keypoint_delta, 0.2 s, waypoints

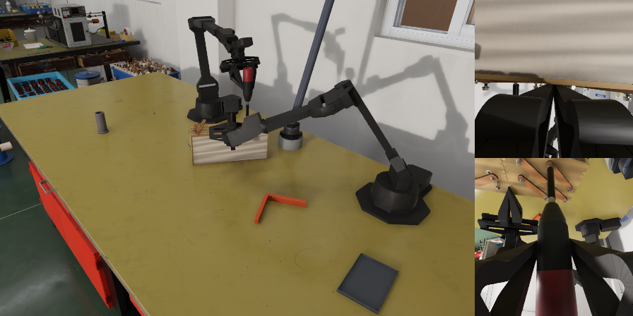R 42 393 1195, 33 65 -69, 90 0 43, 36. L -23 529 1115, -8 31 95, -100 1 -9, 0. Camera 664, 0 50 86, 100 -1 0

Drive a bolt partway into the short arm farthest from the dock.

R502499500507502505489502496 L500499500500502499500502499
